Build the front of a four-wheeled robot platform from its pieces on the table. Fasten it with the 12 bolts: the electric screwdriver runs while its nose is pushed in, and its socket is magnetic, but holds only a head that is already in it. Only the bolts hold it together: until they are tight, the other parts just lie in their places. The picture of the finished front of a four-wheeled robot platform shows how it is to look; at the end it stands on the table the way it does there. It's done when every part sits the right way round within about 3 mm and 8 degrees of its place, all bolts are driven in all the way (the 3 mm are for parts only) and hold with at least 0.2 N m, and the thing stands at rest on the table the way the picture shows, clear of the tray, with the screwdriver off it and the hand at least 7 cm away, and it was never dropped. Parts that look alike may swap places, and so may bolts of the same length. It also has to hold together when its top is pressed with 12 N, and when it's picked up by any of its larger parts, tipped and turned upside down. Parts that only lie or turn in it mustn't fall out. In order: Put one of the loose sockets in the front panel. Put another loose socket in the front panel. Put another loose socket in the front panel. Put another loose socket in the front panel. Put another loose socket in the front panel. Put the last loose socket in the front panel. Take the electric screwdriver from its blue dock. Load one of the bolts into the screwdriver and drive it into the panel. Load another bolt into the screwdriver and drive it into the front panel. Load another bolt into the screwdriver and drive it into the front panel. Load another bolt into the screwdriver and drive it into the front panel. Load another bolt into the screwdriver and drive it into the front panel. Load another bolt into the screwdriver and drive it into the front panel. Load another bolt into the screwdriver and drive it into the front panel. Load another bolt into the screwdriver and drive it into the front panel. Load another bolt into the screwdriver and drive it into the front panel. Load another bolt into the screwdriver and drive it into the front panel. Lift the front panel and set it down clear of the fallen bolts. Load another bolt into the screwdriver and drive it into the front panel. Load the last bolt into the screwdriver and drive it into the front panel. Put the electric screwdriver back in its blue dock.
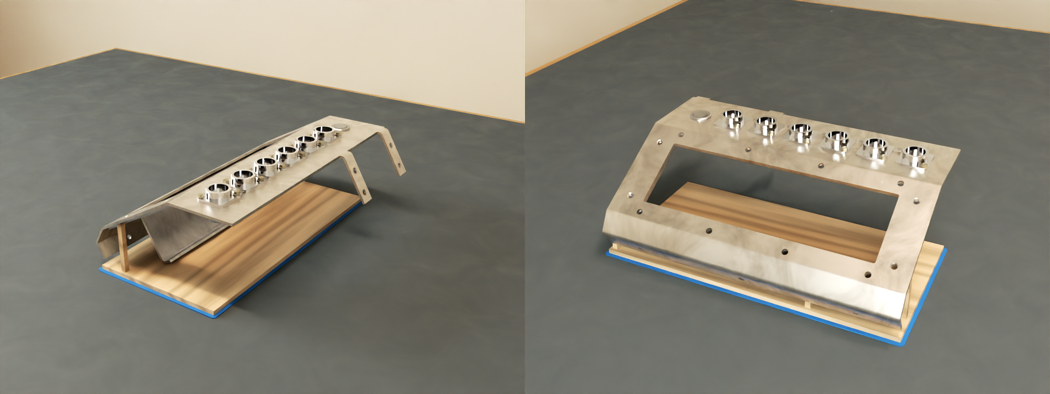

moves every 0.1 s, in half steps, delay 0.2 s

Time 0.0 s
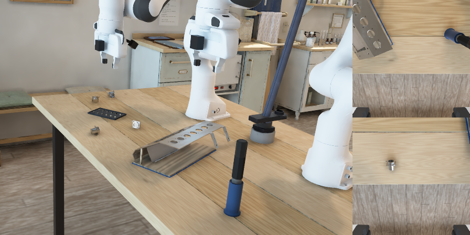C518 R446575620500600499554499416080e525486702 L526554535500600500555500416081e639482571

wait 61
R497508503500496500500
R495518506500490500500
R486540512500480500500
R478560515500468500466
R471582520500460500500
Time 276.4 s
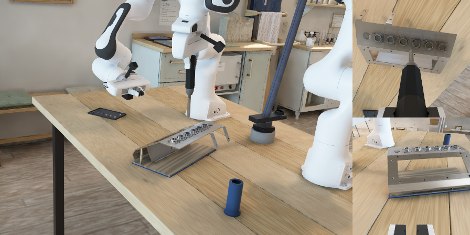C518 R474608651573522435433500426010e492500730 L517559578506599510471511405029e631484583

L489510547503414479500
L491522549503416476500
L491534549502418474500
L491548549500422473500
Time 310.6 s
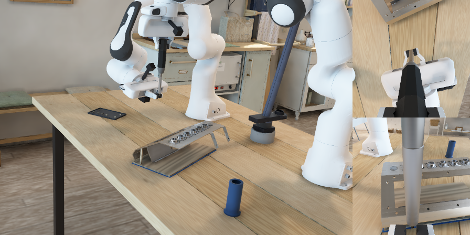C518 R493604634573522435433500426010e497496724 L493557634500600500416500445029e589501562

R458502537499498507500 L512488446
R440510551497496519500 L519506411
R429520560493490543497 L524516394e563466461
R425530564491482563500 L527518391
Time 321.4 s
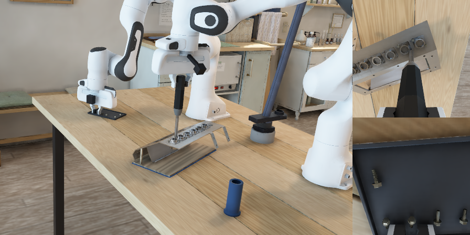C518 R422646692499600499587500451011e485506726 L510576566500600500416500445029e622491537

R500500500500500500489
L500508500
L500510500
L500510500
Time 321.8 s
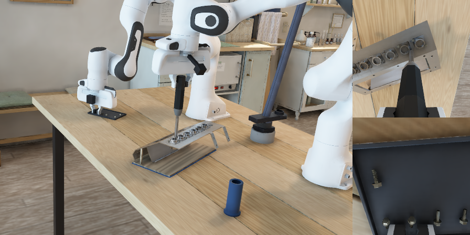C518 R422646692499600499587500451011e485506726 L510576566499600500416500445029e622491537

L500510500
L500510500
hold
L500512500
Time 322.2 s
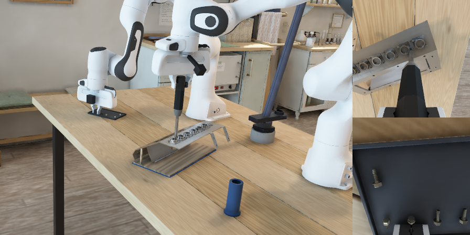C518 R422646692499600499587500451002e485506726 L510577566500600500416500445029e622491537

hold
hold
hold
hold
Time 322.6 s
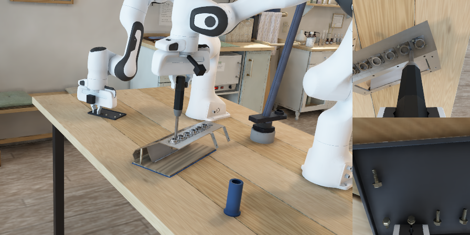C518 R422646692499600499587500451002e485506726 L510577566500600500416500445029e621491537

hold
hold
hold
L500512500
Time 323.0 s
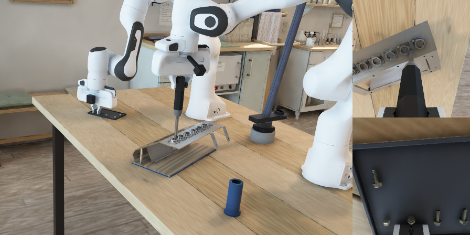C518 R422646692499600499587500451002e485506726 L510577566500600500416500445029e621491537

hold
hold
hold
hold
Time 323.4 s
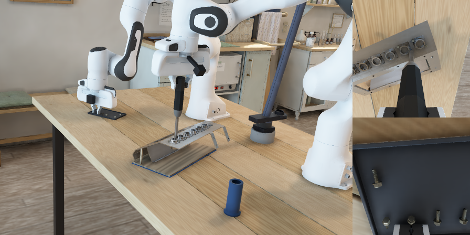C518 R422646692499600499587500451002e485506726 L510577566500600500416500445029e621491537

hold
hold
hold
hold
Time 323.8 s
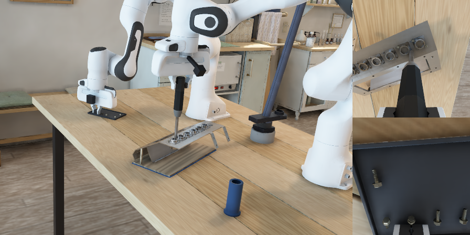C518 R422646692499600499587500451002e485506726 L510577566500600500416500445029e621491537

hold
L500512500
hold
hold
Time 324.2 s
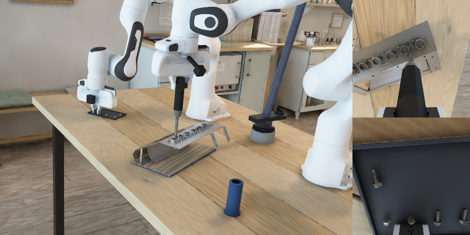C518 R422646692499600499587500451002e485506726 L510577566500600500416500445029e621491537

hold
hold
L501510499
R500494500 L501504499
